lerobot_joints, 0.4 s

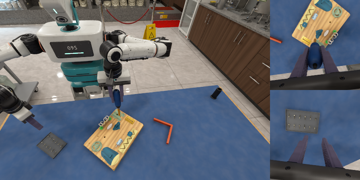R joints 87 53 -90 112 -92 88 97, 422 -229 143, -1 1 -100, -62 -78 0, 40. L joints 102 49 -80 108 -77 105 62, 419 217 292, 0 0 -100, 1 -100 0, 33. Torso joints 354. Base. Camera 801 238 768, -67 12 -73, 15 99 2
{"right_j1.pos": 87.4, "right_j2.pos": 53.2, "right_j3.pos": -90.0, "right_j4.pos": 111.9, "right_j5.pos": -91.6, "right_j6.pos": 88.4, "right_j7.pos": 97.3, "right_grip.pos": 31, "left_j1.pos": 102.0, "left_j2.pos": 48.7, "left_j3.pos": -80.2, "left_j4.pos": 107.8, "left_j5.pos": -76.6, "left_j6.pos": 105.1, "left_j7.pos": 62.1, "left_grip.pos": 25, "t1.pos": 354.5, "forward.pos": 0.0, "left.pos": 0.0, "turn_left.pos": 0.0}

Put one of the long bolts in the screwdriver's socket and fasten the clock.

{"right_j1.pos": 81.9, "right_j2.pos": 43.4, "right_j3.pos": -90.9, "right_j4.pos": 99.2, "right_j5.pos": -91.0, "right_j6.pos": 84.2, "right_j7.pos": 93.7, "right_grip.pos": 4, "left_j1.pos": 102.1, "left_j2.pos": 48.7, "left_j3.pos": -80.2, "left_j4.pos": 107.8, "left_j5.pos": -76.5, "left_j6.pos": 105.2, "left_j7.pos": 62.1, "left_grip.pos": 18, "t1.pos": 354.6, "forward.pos": 0.0, "left.pos": 0.0, "turn_left.pos": 0.0}
